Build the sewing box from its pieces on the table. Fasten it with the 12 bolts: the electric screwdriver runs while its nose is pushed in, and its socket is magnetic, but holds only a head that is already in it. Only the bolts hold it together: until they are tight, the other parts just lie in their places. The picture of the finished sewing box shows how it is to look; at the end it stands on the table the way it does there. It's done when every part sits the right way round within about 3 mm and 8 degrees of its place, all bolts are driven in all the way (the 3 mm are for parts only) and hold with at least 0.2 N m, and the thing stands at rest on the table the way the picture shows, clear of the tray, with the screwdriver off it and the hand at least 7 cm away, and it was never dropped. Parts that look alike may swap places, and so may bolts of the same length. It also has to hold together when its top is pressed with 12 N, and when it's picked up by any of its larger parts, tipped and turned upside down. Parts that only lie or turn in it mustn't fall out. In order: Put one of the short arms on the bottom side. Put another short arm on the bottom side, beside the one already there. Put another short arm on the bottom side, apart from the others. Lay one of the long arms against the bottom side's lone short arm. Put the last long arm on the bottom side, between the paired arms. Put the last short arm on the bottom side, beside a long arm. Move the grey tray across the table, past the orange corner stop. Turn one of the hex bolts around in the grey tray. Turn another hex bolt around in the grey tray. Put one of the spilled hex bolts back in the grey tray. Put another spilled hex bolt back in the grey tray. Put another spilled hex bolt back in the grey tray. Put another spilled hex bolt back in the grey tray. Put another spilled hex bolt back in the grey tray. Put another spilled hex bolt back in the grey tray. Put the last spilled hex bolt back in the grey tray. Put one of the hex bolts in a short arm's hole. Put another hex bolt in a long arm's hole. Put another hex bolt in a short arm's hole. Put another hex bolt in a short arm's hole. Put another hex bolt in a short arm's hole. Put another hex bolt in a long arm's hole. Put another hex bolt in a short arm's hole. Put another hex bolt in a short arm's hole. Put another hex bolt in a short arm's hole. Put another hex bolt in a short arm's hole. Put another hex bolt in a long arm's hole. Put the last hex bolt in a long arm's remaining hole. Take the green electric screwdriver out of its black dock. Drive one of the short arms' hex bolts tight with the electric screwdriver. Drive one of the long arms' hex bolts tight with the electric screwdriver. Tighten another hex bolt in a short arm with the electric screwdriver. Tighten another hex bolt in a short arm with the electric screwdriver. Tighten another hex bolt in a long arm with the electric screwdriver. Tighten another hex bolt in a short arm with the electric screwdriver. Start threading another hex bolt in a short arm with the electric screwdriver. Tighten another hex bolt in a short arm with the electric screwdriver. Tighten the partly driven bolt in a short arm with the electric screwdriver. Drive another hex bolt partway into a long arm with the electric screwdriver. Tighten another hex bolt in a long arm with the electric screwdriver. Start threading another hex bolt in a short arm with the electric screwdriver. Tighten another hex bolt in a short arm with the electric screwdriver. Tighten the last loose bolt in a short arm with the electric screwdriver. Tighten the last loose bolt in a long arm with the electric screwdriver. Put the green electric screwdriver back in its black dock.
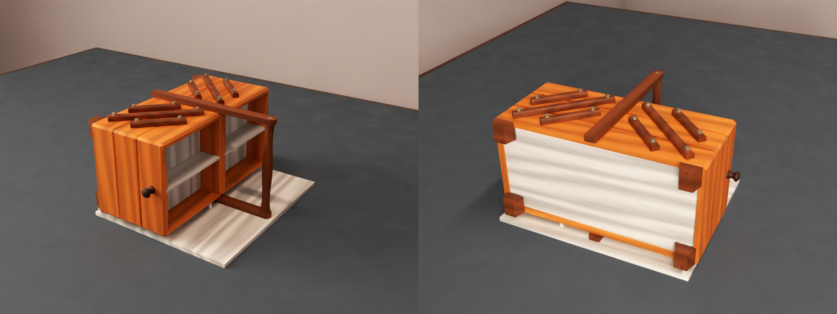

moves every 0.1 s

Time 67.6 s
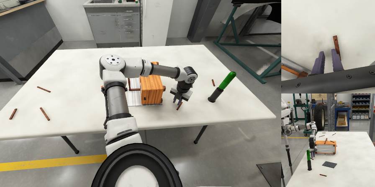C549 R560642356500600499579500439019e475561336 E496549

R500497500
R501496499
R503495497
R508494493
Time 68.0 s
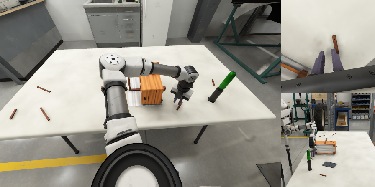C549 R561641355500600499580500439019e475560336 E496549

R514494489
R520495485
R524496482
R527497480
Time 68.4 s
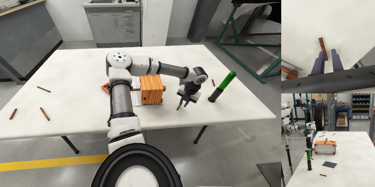C549 R569639349500600499579500439019e481559337 E496549

R528498479
R526498480
R523498483
R518498487
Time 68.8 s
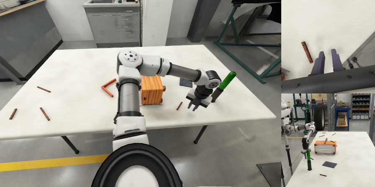C549 R579638342500600499579500439019e491558339 E496549

R514498490
R509499493
R506499496
R502500498
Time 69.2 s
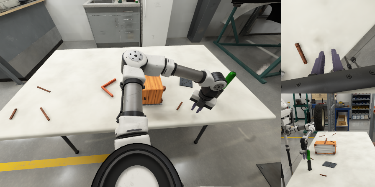C549 R583637339500600499579500439019e495558339 E496549

hold
R500500500
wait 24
R499498501
R497495502
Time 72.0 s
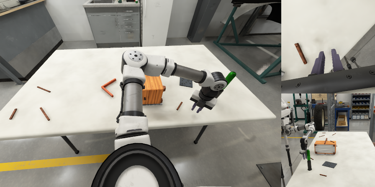C549 R583637339500600499579500439019e495558339 E496549

R492493506
R486493510
R479496516
R473500521
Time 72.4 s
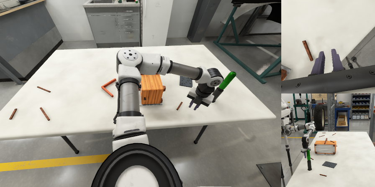C549 R578635343500600499579500439019e490557338 E496549

R471506522
R473510520
R480515515
R487517511
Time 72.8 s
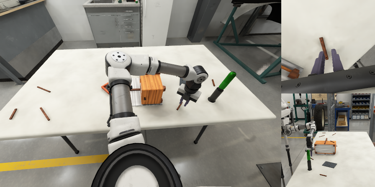C549 R567638351500600499579499439019e480559337 E496549

R493517506
R497515502
R500511500
R501508500
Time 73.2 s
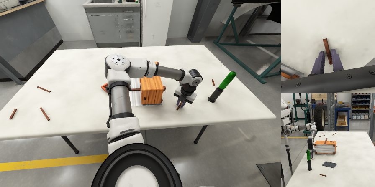C549 R565644352500600499579500439019e480562338 E496549

hold
R500502500
R500500500501500500496
hold
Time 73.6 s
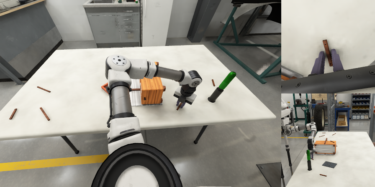C549 R565646352500600500579500439019e480562338 E496549

R500500500500500500500
R500500500500500500496
hold
R500500500500500500497
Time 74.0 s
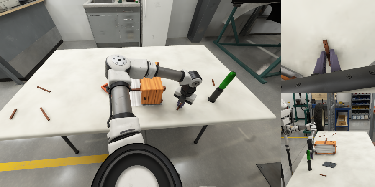C549 R565646352500600500579500439011e480562338 E496549

hold
hold
hold
R500500500500500500497
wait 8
R500499500
R500497500
R500493500
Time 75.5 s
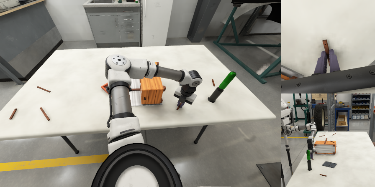C549 R565645352500600500579500439009e480562338 E496549

R500488500
R499483500
R499478500
R499472501
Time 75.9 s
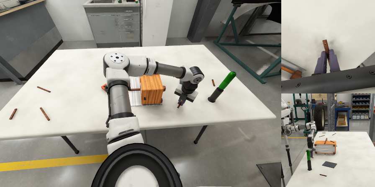C549 R565640352500600500579500439009e479558337 E496549

R497465503500501500500
R494459506
R491455510499501500500
R488454514499501500500
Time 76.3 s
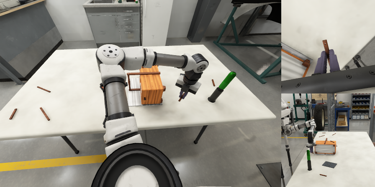C549 R563625354500600500579500439009e476551334 E496549

R484456519500501500500
R481460522500501500500e488493493
R477463526500502500500e487505497
R473467529
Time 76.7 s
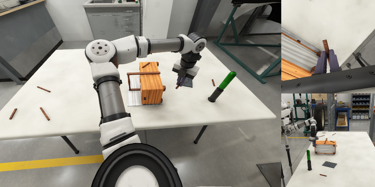C549 R555605363501600500577499437009e471547331 E496549

R470472532500501501500
R469476534500501501500
R468481537
R468486539500501500500
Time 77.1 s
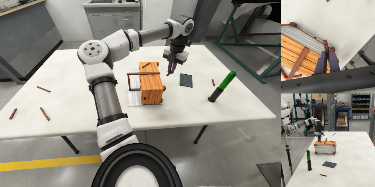C549 R543594377500600499577499436009e467546329 E496549

R467492538
R467498535501502500500
R470504532
R474508529
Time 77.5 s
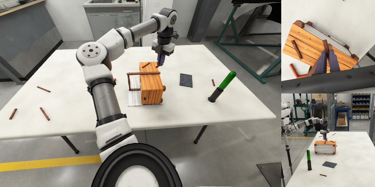C549 R531592390501600500575499434009e466548329 E496549

R480511524
R484513519
R489514513
R494513508500501501500
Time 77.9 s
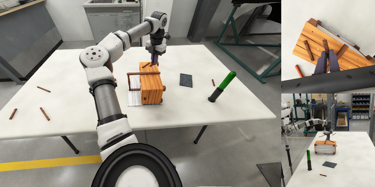C549 R522598400501600500575499434009e466551330 E496549

R498510503
R500507501500500500500
hold
hold
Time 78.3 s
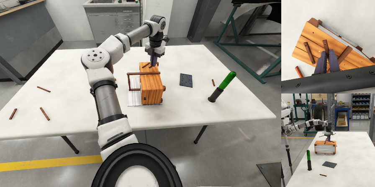C549 R522601401500600499575500434009e466553331 E496549

hold
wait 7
R500502500
R500505500
R499508500
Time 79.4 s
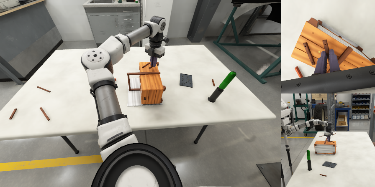C549 R522602401500600500575500434009e466553331 E496549

R500510500
R500511500
R500510500
R500508499
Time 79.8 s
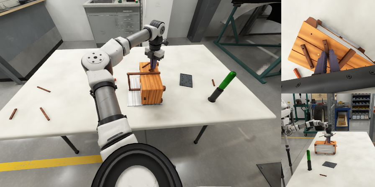C549 R522606401500600500575500434009e465555331 E496549

R500505499500500500510
R500503499
hold
R500501500
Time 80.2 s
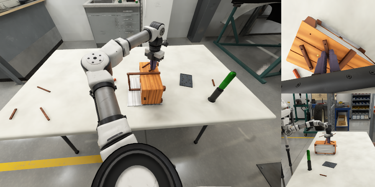C549 R522607401500600500575500434009e464556331 E496549

hold
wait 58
E501500
E517500
E545500
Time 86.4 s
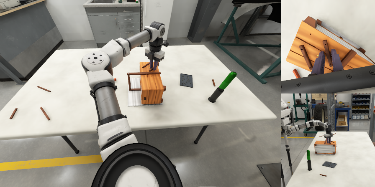C549 R523608400500600500574500433019e466556332 E496549

E577500
E598500
E600500
E579500
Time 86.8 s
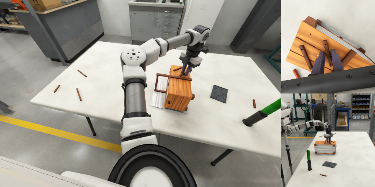C549 R579608383500600500547500412019e501556338 E516549

hold
hold
hold
hold
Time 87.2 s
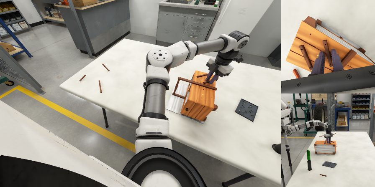C549 R602608369500600500532500405019e518556337 E525549

hold
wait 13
R500499500
R501497500
R501495500
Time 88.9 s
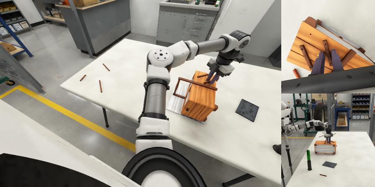C549 R603607369500600500532500405019e519556337 E526549

R500493500
R500493500
R500494500
hold
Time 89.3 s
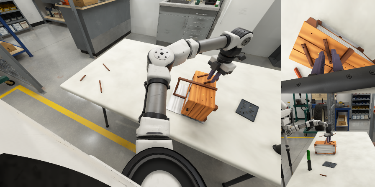C549 R603604369500600500532500405019e519554336 E526549

hold
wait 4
R500497500e499494499
R500491500
R500483500e499481500
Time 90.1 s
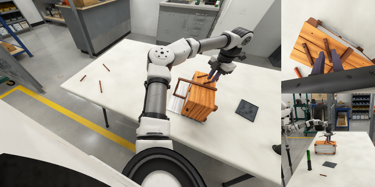C549 R603603369500600500532500405019e519553336 E526549

R500477500e499475500
R500470500e499468501
R500469500e499468502
R500468501e499466502
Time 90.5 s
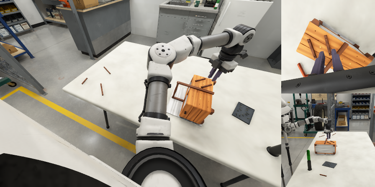C549 R603601369500600500532500405019e519551335 E526549

R500469501e499467503
R500472500e498470505
R500478500e498476506
R500485500e498483506
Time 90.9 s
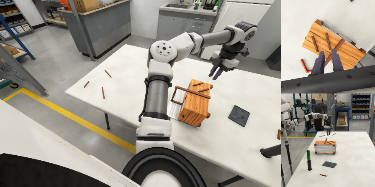C549 R602599369500600500532500405019e519549335 E526549

R501493500
hold
hold
hold
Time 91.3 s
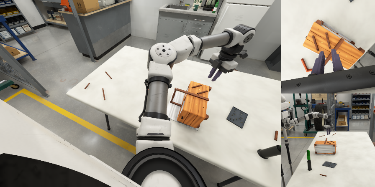C549 R603601369500600499532500405019e519551335 E526549

hold
hold
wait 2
B501503500
B503508500
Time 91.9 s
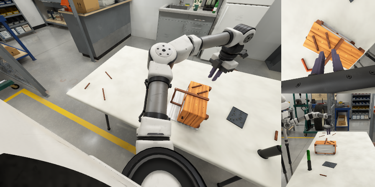C549 R603601369500600500532500405019e519551336 E526549

R499500500 B506513500
B509519500
B511524500
B513529500
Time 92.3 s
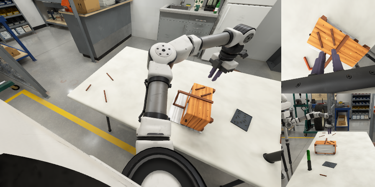C549 R602601369500600500532500405019e519551336 E526549

B515533500
B516537500
B517540500
B519542500
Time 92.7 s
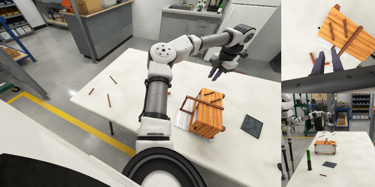C549 R603601369500600500532500405019e519551335 E526549

B520543500
B520544501
B519545501
B519544500
